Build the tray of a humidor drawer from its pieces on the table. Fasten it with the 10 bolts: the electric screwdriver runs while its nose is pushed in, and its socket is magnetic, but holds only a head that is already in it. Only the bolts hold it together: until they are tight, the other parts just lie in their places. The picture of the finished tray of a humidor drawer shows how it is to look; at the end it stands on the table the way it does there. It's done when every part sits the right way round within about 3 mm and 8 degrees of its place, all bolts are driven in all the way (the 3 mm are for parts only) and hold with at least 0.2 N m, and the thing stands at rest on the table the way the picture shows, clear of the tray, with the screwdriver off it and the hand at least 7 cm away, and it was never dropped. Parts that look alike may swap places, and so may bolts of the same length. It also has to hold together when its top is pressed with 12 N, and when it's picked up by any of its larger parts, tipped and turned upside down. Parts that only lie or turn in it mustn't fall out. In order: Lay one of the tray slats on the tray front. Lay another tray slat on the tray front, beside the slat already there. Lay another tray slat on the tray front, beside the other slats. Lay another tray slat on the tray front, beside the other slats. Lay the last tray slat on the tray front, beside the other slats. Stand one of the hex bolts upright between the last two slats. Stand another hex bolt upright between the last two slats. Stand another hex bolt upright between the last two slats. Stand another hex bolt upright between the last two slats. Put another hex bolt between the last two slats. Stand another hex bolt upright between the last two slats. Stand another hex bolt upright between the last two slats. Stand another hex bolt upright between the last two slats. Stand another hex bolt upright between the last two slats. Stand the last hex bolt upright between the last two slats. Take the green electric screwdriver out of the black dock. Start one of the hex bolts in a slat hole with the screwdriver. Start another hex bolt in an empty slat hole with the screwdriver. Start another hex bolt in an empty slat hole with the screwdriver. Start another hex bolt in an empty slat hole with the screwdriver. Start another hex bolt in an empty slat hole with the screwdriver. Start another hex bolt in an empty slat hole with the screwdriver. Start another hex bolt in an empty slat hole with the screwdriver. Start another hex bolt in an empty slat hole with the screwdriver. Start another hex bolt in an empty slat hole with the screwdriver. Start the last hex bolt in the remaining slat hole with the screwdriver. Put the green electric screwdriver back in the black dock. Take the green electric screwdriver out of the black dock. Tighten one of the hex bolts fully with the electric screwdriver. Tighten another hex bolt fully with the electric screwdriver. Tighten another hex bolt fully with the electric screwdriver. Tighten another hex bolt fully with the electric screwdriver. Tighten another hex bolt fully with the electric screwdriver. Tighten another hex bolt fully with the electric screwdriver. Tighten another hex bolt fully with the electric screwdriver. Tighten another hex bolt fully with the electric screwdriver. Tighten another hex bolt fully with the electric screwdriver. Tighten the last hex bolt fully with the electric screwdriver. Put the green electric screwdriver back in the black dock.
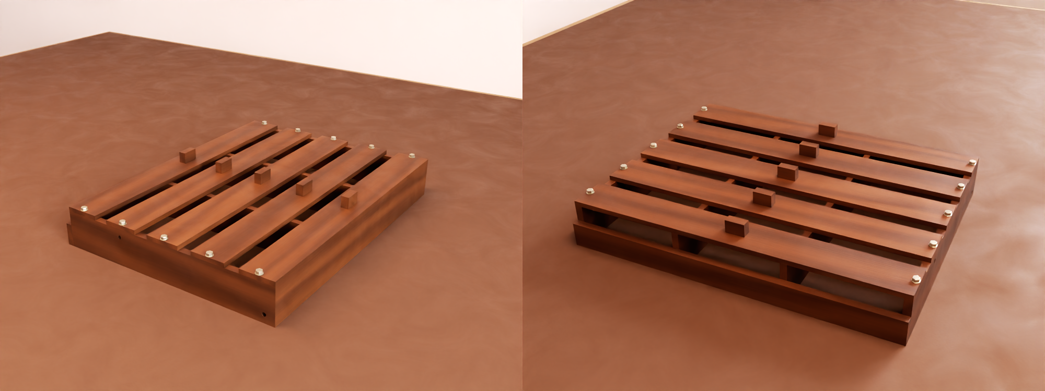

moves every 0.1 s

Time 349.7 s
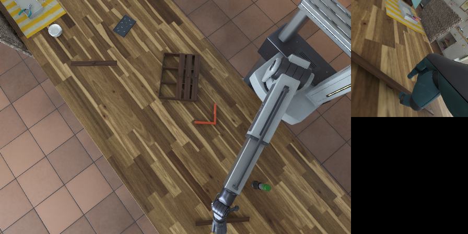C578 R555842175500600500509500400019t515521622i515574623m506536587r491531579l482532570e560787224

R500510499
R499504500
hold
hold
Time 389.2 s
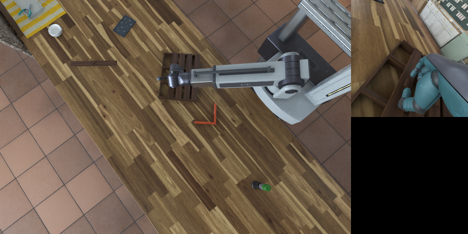C578 R490844395496600499513502599013t517525604i517570605m506535583r492531575l483532566e516787366

R500479499t501505498i501495498m500499499r500499499l500500501
R500486500t501505498i501495498m500498496r500499496l501499496
R499494500t500499501i500501501m500501502r500500501l500501502
Rm500501503l500501502
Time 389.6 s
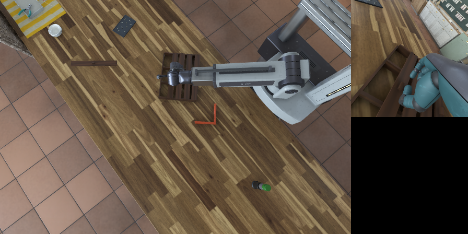C578 R490838395496600499513502599005t518530603i518566604m506534583r492530575l483531567e516782366

hold
Rt500499500m500501502l500500502
hold
hold
hold
hold
R500500499
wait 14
R499500498t500502500i500498500
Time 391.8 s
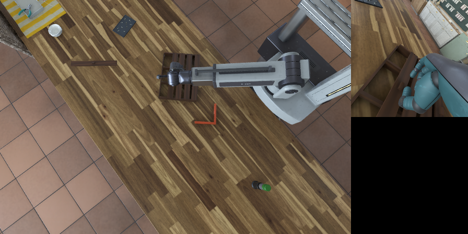C578 R490838395496600499513502599010t517527604i518568606m506536587r492531578l482532571e516782366

R497500494t500505500i500495499
R495499488
R492498480500499499500i501495499
R490498473i501495499
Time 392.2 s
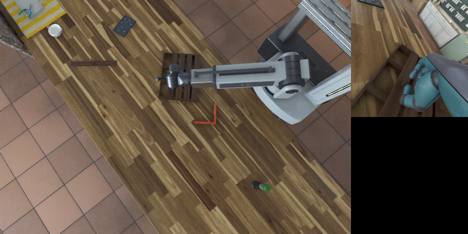C578 R488837390496600499512501599003t517532604i518563605m507536587r492531578l482532571e515782362

R487499466500499499500t500501500i501495499
R485501462500499498500t500502500
R485504460500499498500t500503500
R486507461500499499500t500504500
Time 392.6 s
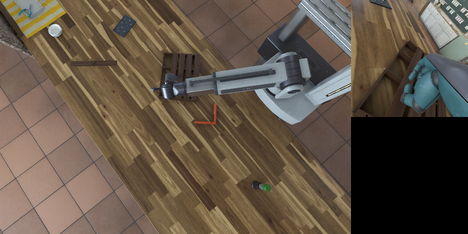C578 R483838375499600500511501599000t517534604i519559604m507536587r492531578l482532571e508782349

R488510468500499499500t500501499i500498499m500500499r500500499l500500499
R492513479t501503498i501495498m500498496r500499496l501499497
R496513489t501503498m500498496l501499496
R499511497499499500500t500501501i500502501m500501501r500500501l500501502
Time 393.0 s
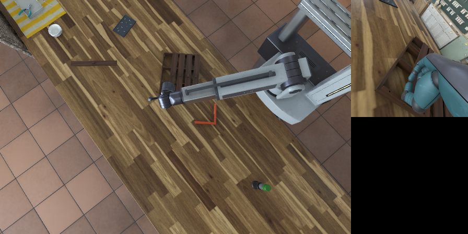C578 R480843365500600500510500599000t518538603i520555602m507535584r492530575l483531568e504787340

R500506500i499504502l500501502
hold
Rl500500501
hold
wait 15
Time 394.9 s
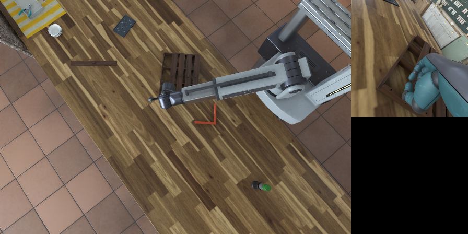C578 R480844365500600499510501600000t518537604i519558604m507537586r492531578l482532570e505788341

R499502499
R499507499
R499510499
R499509499
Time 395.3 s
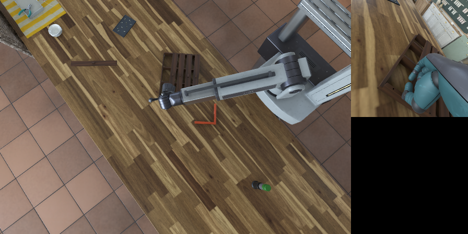C578 R479847365500600499510501600000t518537604i519558604m507537586r492531578l482532570e504790341

R500505499
R502502499
R503500499
R502500499
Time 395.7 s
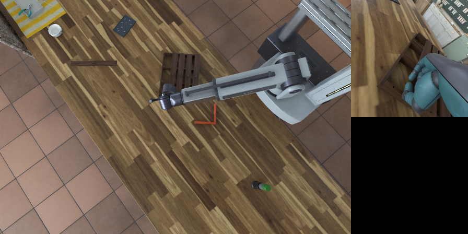C578 R480848365499600499510501600000t518537604i519558604m507537586r492531578l482532570e505791340

hold
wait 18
R501500500
R502500500
R502500500
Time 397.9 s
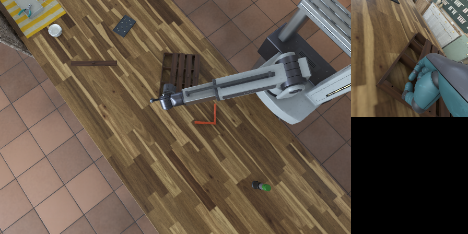C578 R481848365499600499510501600000t518537604i519558604m507537586r492531578l482532570e506791340

hold
hold
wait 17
R499498499
R498495499
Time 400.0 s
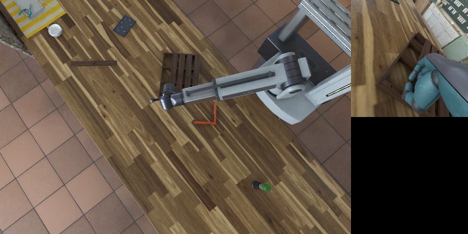C578 R481847365500600499510501600000t518537604i519559604m507537586r492531578l482532570e506791340

R498491499
R500488500
R501488500
R500491500
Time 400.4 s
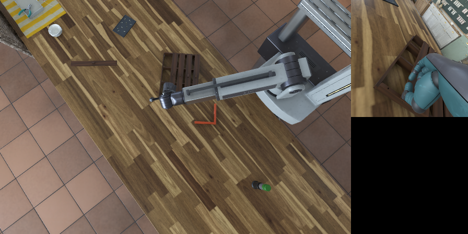C578 R481842365499600499510501600000t518537604i519559604m507537586r492531578l482532570e506787340

R499495499
hold
hold
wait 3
B500498500
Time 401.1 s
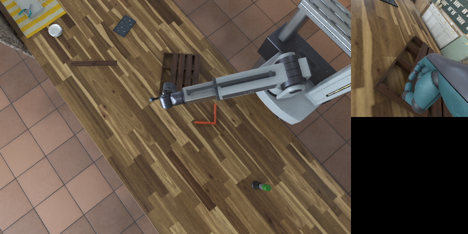C578 R481842365500600499510501600000t518537604i519559604m507537586r492531578l482532570e506786340

R500500500 B499493500
B497487500
B496481500
B495475500
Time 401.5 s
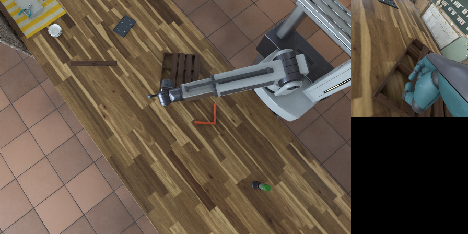C578 R478842370499600499510501600000t518537604i519559604m507537586r492531578l482532570e504786345

B494470500
B493465500
B492460500
B491456499
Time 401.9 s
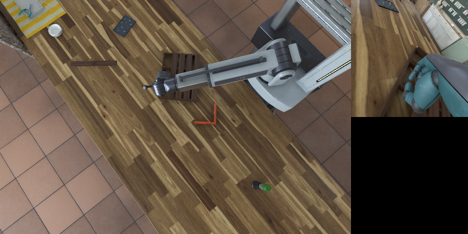C578 R471842385499600499510501600000t518537604i519559604m507537586r492531578l482532570e497786358

B490452499
B489447500
B489444500
B488441500
